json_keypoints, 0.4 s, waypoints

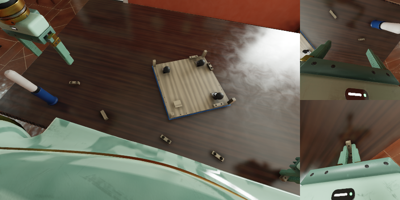R 243 -469 781, 0 0 -100, -61 -80 0, 12. L 337 396 1019, 0 -2 -100, 2 100 -2, 110. Base. Camera 137 18 1321, 42 13 -90, 29 -96 0
{"right": {"points": [242.2, -469.3, 900.5, 252.4, -456.2, 780.6, 232.8, -481.9, 780.5]}, "left": {"points": [336.7, 398.5, 1138.9, 337.8, 461.3, 1017.7, 335.3, 331.3, 1020.1]}, "base": [0.0, 0.0, 0.000]}

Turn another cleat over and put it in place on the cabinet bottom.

{"right": {"points": [241.7, -469.2, 980.3, 248.3, -460.9, 860.3, 236.1, -476.8, 860.3]}, "left": {"points": [324.4, 380.1, 1129.5, 336.5, 420.6, 999.7, 312.4, 295.1, 1023.4]}, "base": [0.0, 0.2, 0.000]}
